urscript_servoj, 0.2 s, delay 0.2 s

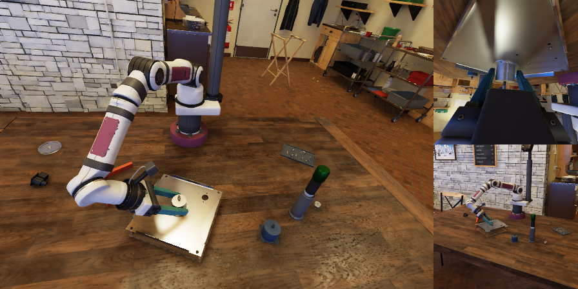R joints 26 66 63 -3 110 -2, 412 -58 831, -23 72 -65, -95 -31 -1, 49. Camera 755 -66 1329, -75 20 -62, 17 98 11
servoj([0.4613, 1.1588, 1.0931, -0.0440, 1.9139, -0.0298])
rq_move(98)

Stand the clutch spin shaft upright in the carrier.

servoj([0.3482, 0.8748, 1.4467, 0.0095, 1.3569, 0.2964])
